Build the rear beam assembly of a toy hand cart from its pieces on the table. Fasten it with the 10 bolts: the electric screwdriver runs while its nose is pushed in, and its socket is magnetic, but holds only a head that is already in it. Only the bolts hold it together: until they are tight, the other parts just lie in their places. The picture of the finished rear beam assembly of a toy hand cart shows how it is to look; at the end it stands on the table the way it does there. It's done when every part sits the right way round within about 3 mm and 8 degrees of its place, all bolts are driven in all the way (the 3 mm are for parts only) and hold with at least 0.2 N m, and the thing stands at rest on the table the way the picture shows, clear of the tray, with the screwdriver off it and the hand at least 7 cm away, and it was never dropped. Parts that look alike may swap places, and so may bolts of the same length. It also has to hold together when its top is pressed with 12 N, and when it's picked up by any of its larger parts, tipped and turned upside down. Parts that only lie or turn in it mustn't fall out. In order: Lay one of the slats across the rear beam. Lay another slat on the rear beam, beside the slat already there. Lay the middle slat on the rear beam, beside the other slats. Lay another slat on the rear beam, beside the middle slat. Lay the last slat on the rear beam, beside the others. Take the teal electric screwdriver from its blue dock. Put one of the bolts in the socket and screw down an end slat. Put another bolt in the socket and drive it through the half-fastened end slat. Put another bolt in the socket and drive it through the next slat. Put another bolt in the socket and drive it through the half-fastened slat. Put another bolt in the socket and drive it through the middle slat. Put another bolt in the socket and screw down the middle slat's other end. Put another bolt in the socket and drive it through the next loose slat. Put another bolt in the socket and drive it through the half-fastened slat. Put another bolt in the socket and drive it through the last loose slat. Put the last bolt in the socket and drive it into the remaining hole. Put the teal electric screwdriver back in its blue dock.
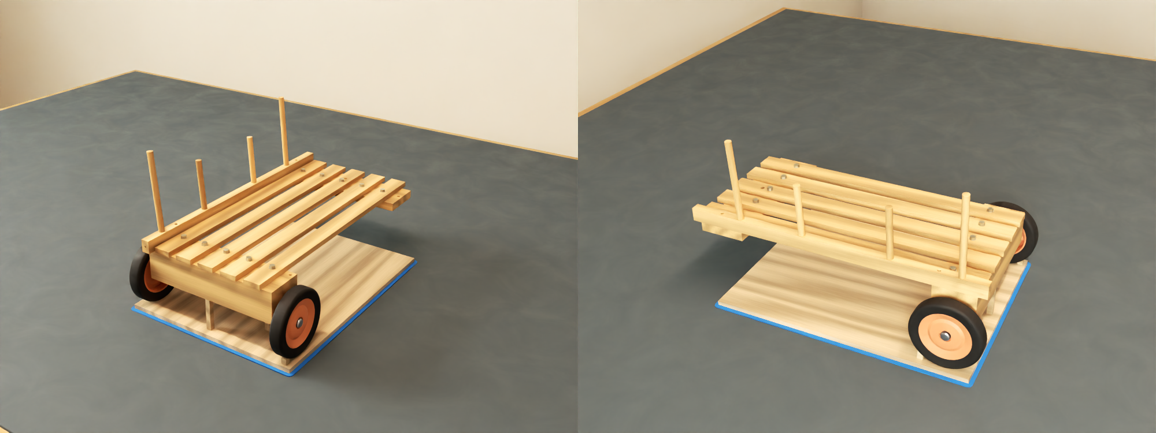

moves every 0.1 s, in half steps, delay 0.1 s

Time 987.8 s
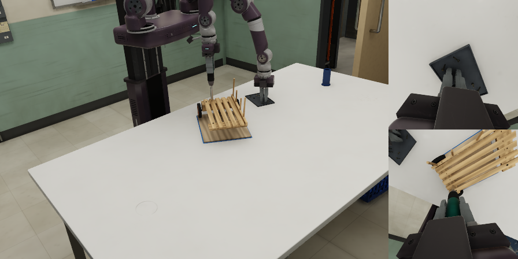C528 R509639649500600501478501402031e497513650 L575697685500600500406500533010e551575699

R498500501
hold
hold
R498496500
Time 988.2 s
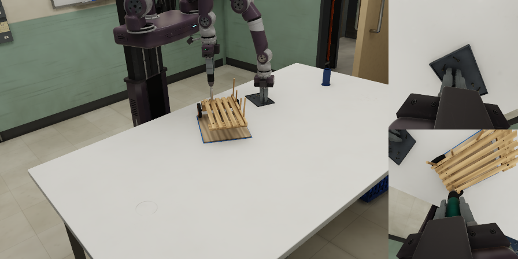C528 R508640649501600500478500402031e497514650 L575697685500600500406500533010e551575699

hold
hold
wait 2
R498498501
R498502501
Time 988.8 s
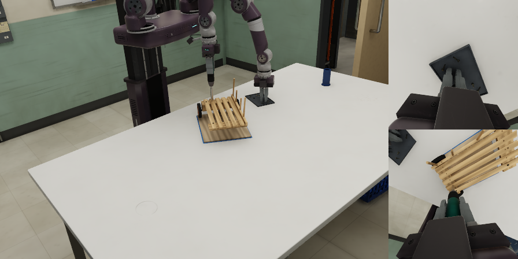C528 R509640649500600501478501402031e497514650 L575697685500600500406500533010e551575699

R498504500
R498504500
R498504500
hold
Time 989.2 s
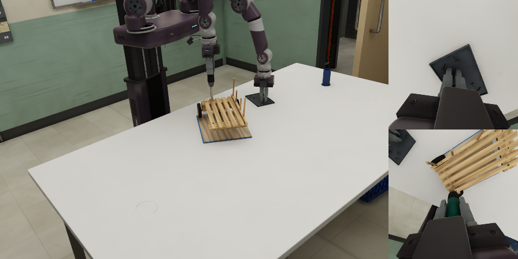C528 R509641649500600500478501402031e497514650 L575696685500600499406500533010e551575699

hold
R498504501
hold
hold
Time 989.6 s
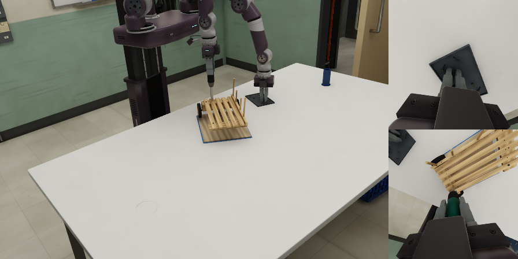C528 R508641649501600500478501402031e497515650 L575697685500600500406500533010e551575699

hold
R498504500
hold
hold
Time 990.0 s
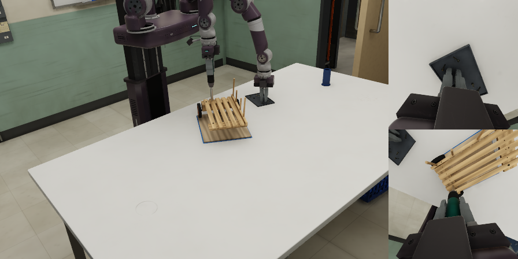C528 R508641649501600500478500402031e497515650 L575697685500600500406500533010e551575699

hold
R498502501500502500500
R498504501
hold
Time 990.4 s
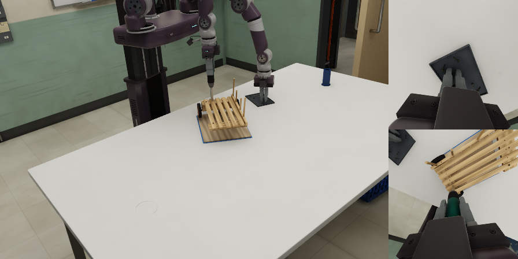C528 R508641649501600500477500403031e497515650 L575697685500600500406500533010e551575699

hold
hold
hold
hold
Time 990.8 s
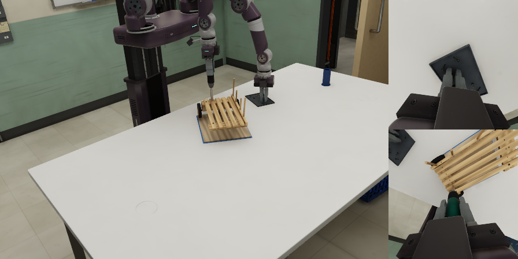C528 R508642649501600500477500403031e497515650 L575697685500600500406500533010e551575699

R500504500
hold
hold
hold
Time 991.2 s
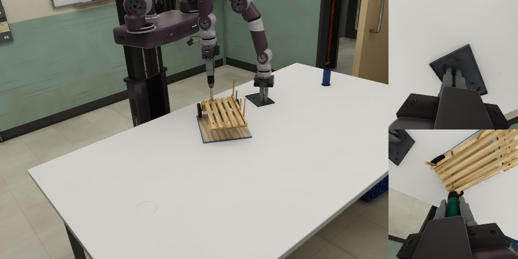C528 R508642649501600500477500403031e497516650 L575697685500600499406500533010e551575699

hold
hold
hold
R498504500
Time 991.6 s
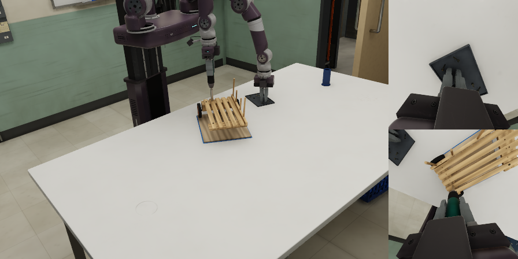C528 R508642649501600500477500403031e497516650 L575697685500600499406500533010e551575699

hold
R498502500502502500500
hold
R498504501
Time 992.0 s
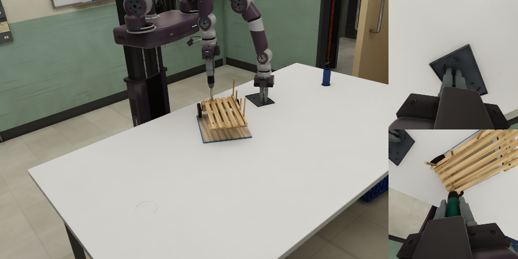C528 R509642649501600501477501403031e497516650 L575697685500600499406500533010e551575699

R498504501500500500500
hold
hold
hold
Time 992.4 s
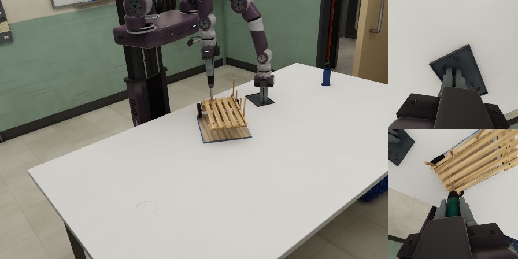C528 R508642649501600500476501403031e497516650 L575696685500600499406500533010e551575699

hold
R498504501
hold
hold
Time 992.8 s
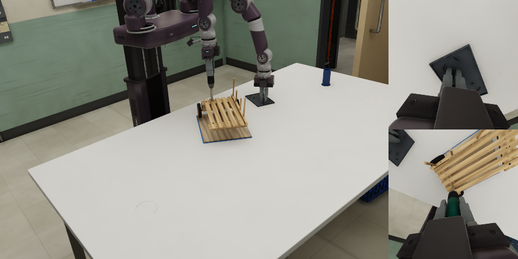C528 R508643649501600500477501403031e497516650 L575697685500600500406500533010e551575699

hold
hold
hold
Re488508499
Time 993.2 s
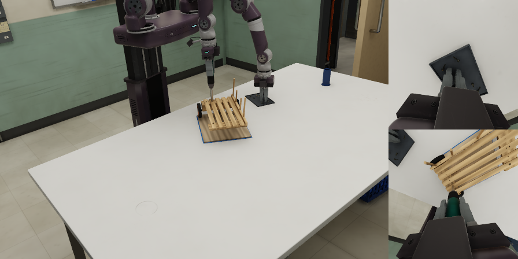C528 R508643649501600500476500403031e497516650 L575697685500600499406500533010e551575699

hold
L498498500500500500497
R500502500
R500500500 L498500500500500500497
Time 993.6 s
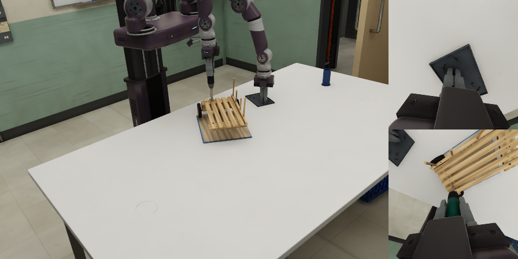C528 R508643649501600500476501403031e495516650 L575696685500600499406500533004e551575699

R498496501
R498490501
R498478501
R500466500
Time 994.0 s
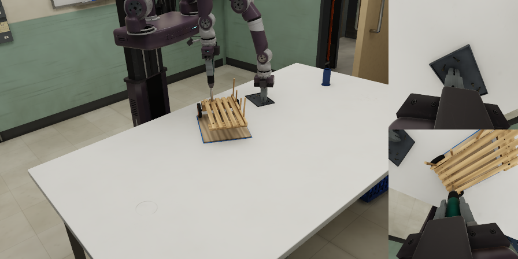C528 R508642649501600500476500403031e495515650 L575697685500600499406500533002e551575699

R500458500 L498498501500500500506
R498462501
R496470501
R498478500
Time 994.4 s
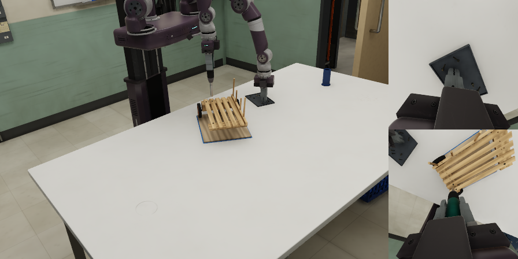C528 R508635649501600501476501403031e490510651 L575696685499600500406500533002e551575699

hold
hold
hold
hold
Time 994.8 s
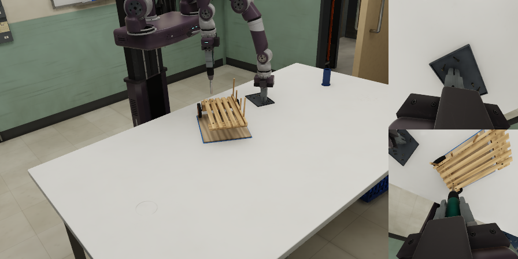C528 R509632649500600501476501403031e489508651 L575697685499600500406500533002e551575699

hold
hold
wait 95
L498496500
L498492500
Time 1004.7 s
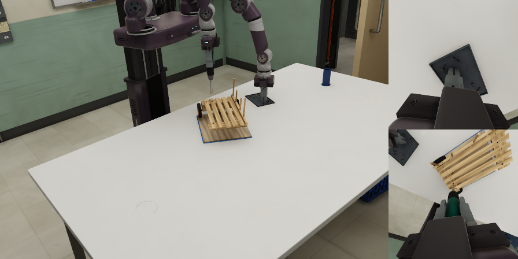C528 R509632649500600501476501403031e489508651 L575697685499600500406500533002e551575699

L498486500500498500500
L494478499500492502500
L488470497497484503500
L477466494496468507500
